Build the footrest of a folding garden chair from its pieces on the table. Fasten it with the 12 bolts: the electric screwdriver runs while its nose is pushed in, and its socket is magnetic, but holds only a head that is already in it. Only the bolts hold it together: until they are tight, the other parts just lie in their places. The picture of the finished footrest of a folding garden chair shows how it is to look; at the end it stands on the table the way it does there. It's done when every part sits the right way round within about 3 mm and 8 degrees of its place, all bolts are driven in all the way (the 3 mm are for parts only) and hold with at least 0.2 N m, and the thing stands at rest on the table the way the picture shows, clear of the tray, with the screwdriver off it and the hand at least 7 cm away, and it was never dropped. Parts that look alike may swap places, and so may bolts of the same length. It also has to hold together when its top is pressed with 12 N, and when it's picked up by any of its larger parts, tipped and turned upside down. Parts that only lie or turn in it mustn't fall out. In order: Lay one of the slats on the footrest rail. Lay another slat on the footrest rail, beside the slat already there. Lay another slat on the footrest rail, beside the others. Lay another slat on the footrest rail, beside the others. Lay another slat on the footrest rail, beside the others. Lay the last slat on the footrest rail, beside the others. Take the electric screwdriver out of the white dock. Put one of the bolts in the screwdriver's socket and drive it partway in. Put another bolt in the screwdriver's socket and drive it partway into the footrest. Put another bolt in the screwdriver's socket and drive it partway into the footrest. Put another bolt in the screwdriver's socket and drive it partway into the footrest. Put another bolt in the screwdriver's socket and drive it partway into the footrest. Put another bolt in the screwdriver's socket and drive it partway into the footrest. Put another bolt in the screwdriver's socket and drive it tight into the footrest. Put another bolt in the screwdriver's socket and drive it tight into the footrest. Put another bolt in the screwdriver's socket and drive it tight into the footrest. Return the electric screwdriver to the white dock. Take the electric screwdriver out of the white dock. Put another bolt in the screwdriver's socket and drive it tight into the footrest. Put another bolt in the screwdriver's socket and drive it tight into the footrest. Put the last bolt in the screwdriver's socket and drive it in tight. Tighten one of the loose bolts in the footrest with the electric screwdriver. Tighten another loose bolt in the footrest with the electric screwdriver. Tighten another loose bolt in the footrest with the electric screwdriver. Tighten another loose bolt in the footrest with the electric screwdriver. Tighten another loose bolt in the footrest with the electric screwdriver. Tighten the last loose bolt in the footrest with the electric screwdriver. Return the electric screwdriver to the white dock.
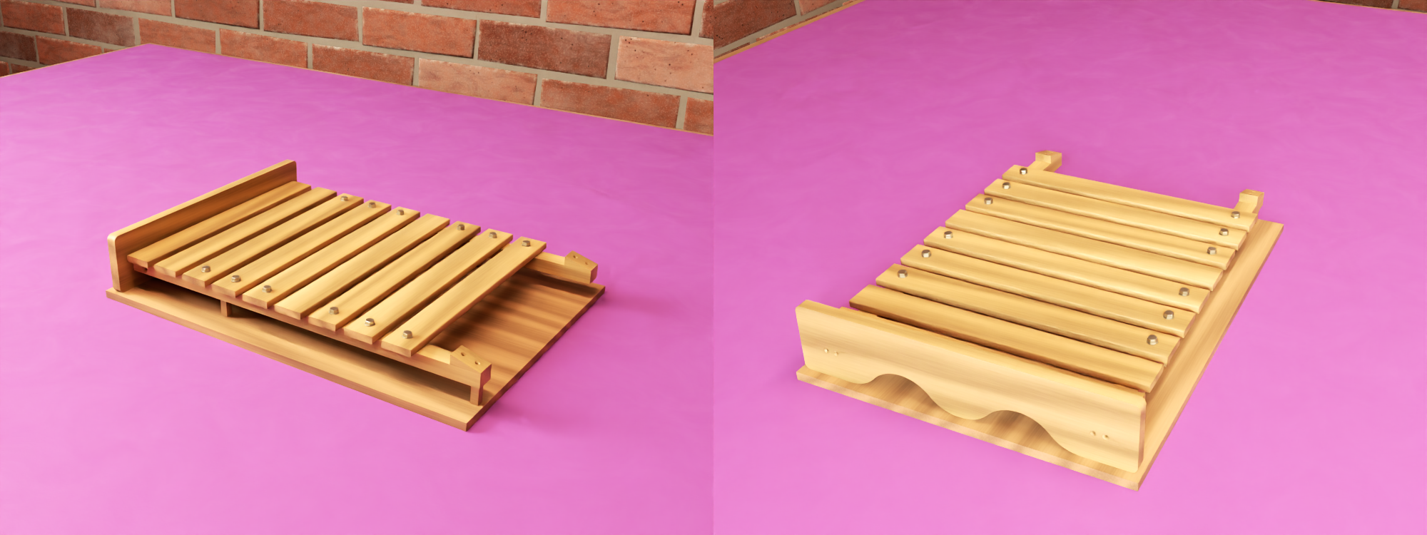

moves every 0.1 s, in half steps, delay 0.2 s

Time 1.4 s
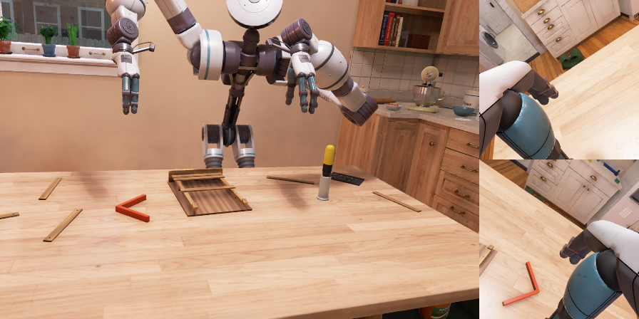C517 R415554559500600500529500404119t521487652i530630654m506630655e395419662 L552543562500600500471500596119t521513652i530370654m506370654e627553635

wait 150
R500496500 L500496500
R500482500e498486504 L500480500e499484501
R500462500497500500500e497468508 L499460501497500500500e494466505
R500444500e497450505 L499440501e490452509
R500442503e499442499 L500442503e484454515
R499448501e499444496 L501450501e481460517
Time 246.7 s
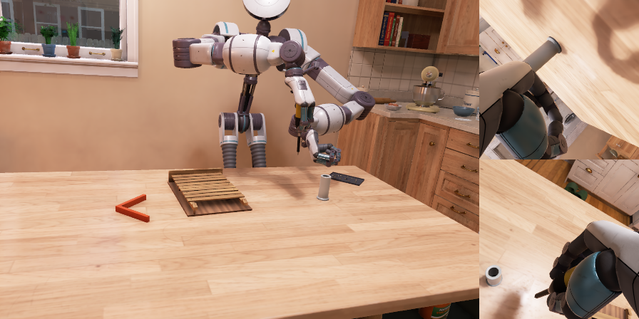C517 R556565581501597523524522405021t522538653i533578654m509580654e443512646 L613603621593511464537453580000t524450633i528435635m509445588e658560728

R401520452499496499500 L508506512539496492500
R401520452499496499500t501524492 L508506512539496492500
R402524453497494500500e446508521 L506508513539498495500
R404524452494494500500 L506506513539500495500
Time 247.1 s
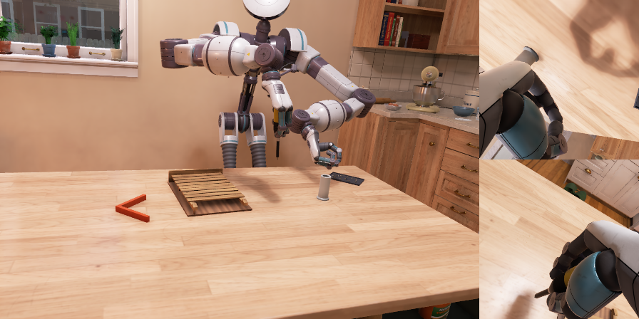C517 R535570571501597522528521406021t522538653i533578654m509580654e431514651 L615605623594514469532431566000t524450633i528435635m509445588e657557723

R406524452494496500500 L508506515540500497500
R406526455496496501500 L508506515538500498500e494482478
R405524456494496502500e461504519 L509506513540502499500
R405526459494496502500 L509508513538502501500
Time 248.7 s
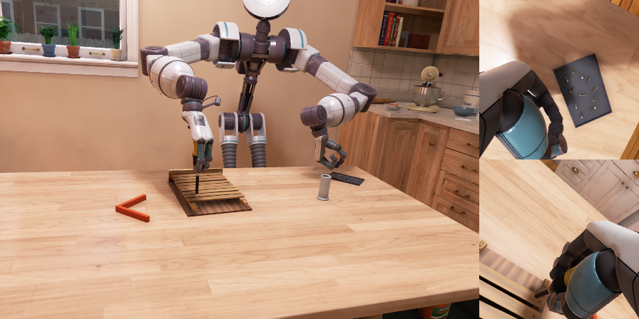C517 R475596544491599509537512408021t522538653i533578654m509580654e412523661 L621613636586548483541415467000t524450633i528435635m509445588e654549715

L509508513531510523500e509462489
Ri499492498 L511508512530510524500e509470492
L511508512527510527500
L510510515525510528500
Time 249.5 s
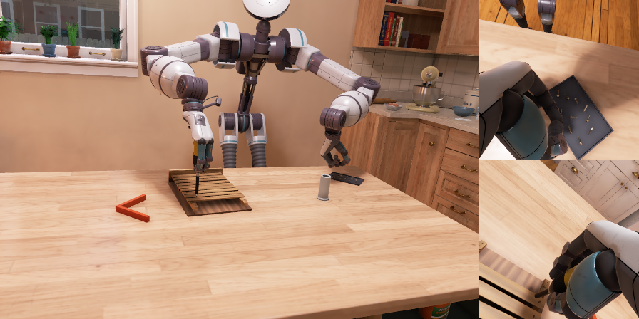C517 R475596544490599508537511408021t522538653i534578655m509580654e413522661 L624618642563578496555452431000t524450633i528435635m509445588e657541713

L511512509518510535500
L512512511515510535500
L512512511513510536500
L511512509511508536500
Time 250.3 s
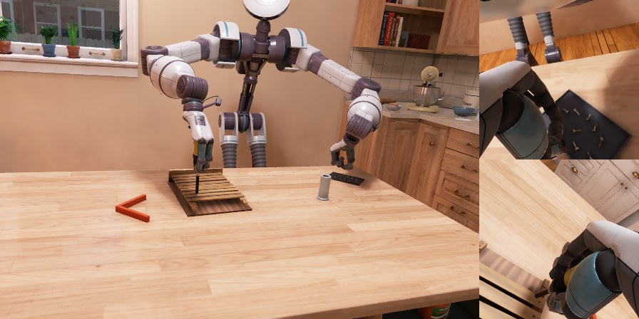C517 R475596544490599508537511408021t522538653i534578655m509580654e413523661 L626623646520598509557496418000t524450633i528435635m509445588e659545717

L501514504
L500502500
hold
hold
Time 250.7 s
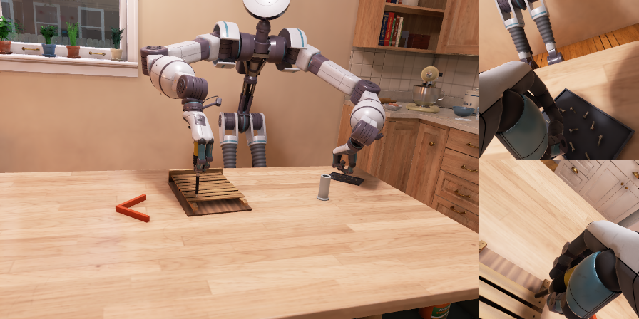C517 R475596544490599508537511408021t522538653i534578655m509580654e413523661 L626627647514599510555500417000t524450633i528435635m509445588e659546718

hold
hold
hold
hold
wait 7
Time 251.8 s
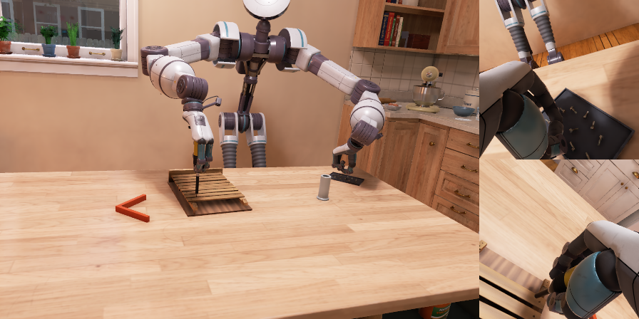C517 R475596544490599508537511408021t522538653i534578655m509580654e413523661 L626627647515598509555500417000t524450633i528435635m509445588e659546718

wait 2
Ri498491497
hold
R497498500500498500500
R489498499500496500500
R482498498497494500500
R480500496497494500500
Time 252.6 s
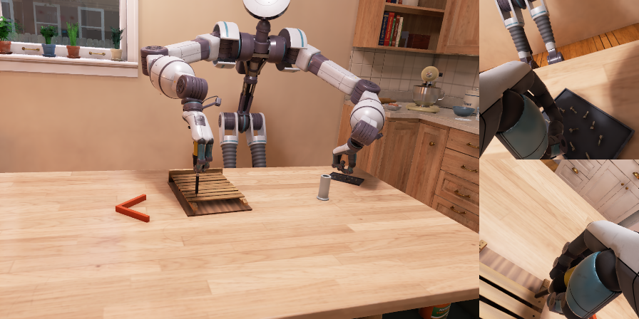C517 R474596544490599508538511408021t522538653i534578654m509580654e412523662 L626627647515598509555500417000t524450633i528435635m509445588e659546718

R483500496500494500500
R488500495500494500500
R495500497500494500500
R497502500500494500500
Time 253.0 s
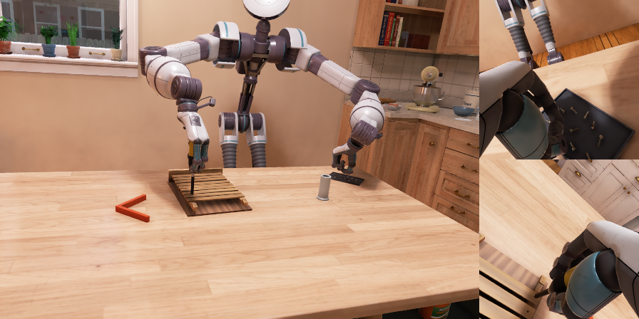C517 R470596543490599507542511410021t522538653i534578654m509580654e411523662 L626627647515598509555500417000t524450633i528435635m509445588e659546718

R500502500500494500500
R500502500500494500500
R501504501500492500500
R500504500500494500500
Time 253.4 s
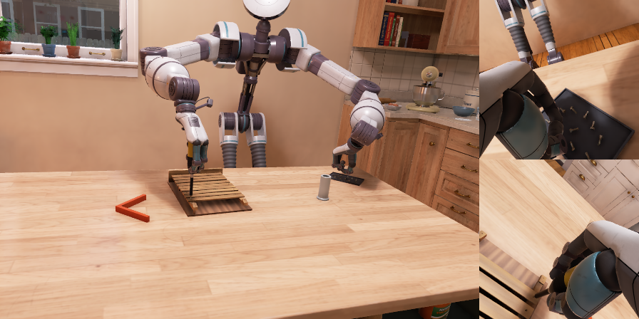C517 R470597543489599507546511412021t522538653i534578654m509580654e412524662 L626627647515598509555500417000t524450633i528435635m509445588e659546718

R500502500500494500500e501496499
R501502499500494500500i499492498
R501502499500492500500
R502502496500494500500
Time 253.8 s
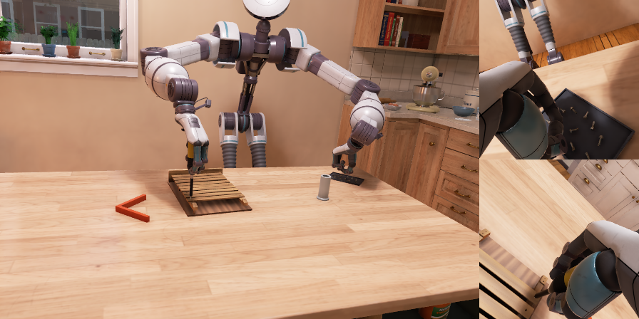C517 R470598543489599506550511414021t522538653i534578654m509580654e412524662 L626627647515598509555500417000t524450633i528435635m509445588e659546718

R502502496500494500500
R500504497500494500500
R500506500499494499500
R500506503499494499500
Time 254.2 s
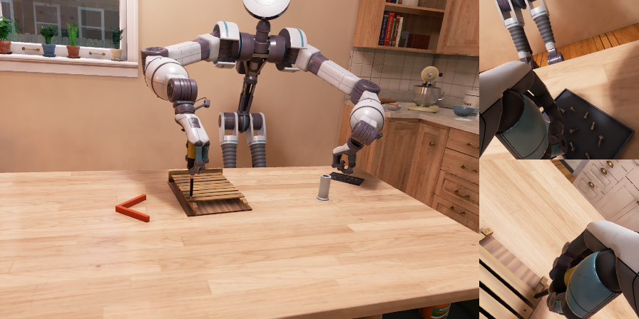C517 R470598543488599506554511416021t522538653i534578655m509580654e413524661 L626627647515598509555500417000t524450633i528435635m509445588e659546718

R497506505499494499500
R497506505500494500500
R497506505500494500500
Rt502524492
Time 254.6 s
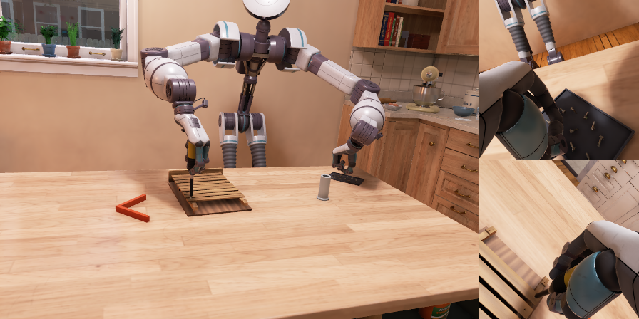C517 R470598543488599505557510419020t522538653i534578655m509580654e412524662 L626627647515598509555500417000t524450633i528435635m509445588e659546718

hold
hold
hold
hold
hold
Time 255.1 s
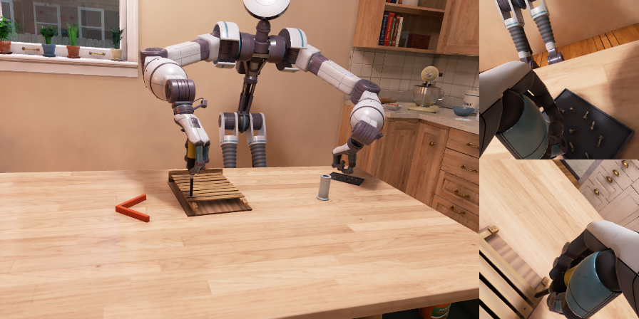C517 R470598543488599504558510419020t522538653i534578655m509580654e412525662 L626627647515598509555500417000t524450633i528435635m509445588e659546718

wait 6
R499504501
R499500499
R500494494503500500500
R501494499
R503492503
R501494504
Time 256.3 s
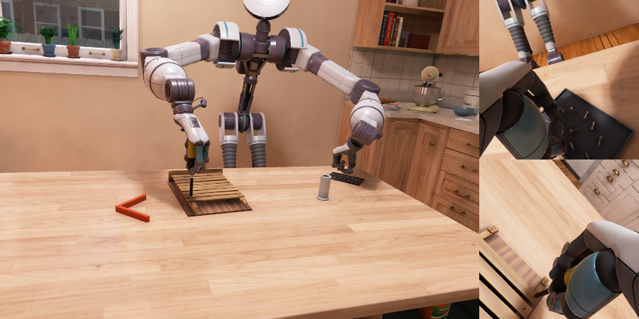C517 R470598543489599505559511420021t522538653i534578655m509580654e413524662 L626627647515598509555500417000t524450633i528435635m509445588e659546718

R503498503
R501502501
R500504500
hold
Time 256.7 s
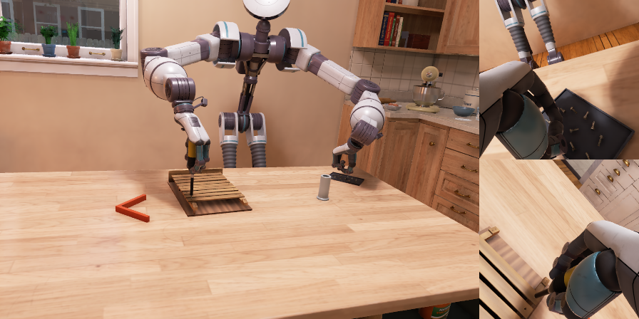C517 R470598544488599505558511420021t522538653i534578655m509580654e412524662 L626627647515598509555500417000t524450633i528435635m509445588e659546718

R501500499
R503498497
R503498497
R501500499
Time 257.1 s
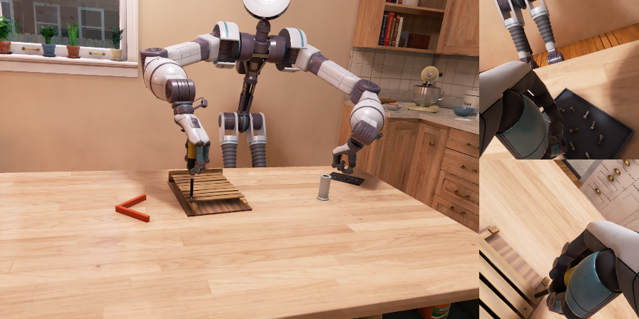C517 R470598543488599505559511420021t522538653i534578655m509580654e413525662 L626627647515598509555500417000t524450633i528435635m509445588e659546718

R500502500
R499502501
R497500503
R497500505
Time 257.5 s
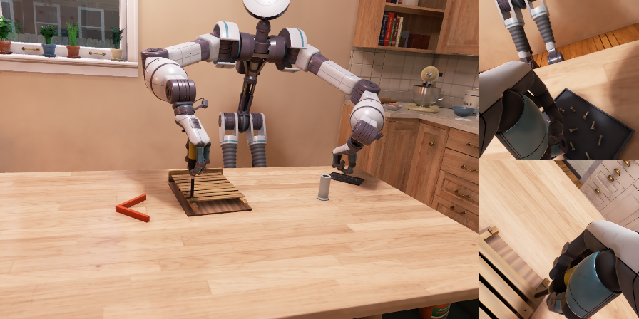C517 R471599543488599505559511420021t522538653i534578655m509580654e413525662 L626627647515598509555500417000t524450633i528435635m509445588e659546718

R497500505i498491497
R498498504
hold
hold
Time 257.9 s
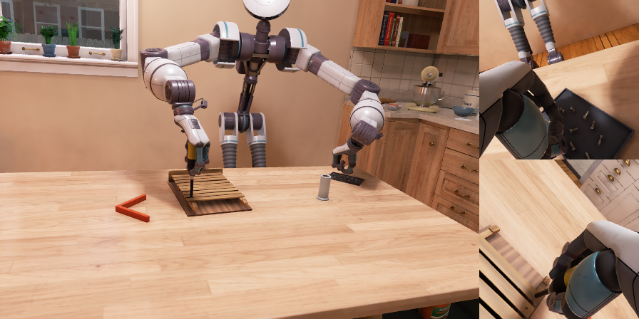C517 R470599544488599505558511420021t522538653i534578655m509580654e412525662 L626627647515598509555500417000t524450633i528435635m509445588e659546718

hold
hold
R501498501
hold
hold
Rt501524492
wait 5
R500498500
R500498497
R500500497
R500500500
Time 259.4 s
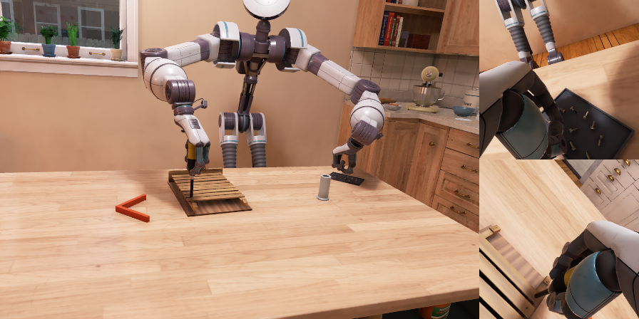C517 R470599544488599505558511420021t522538653i534578655m509580654e412525662 L626627647515598509555500417000t524450633i528435635m509445588e659546718

R500502500
hold
R501500499
hold
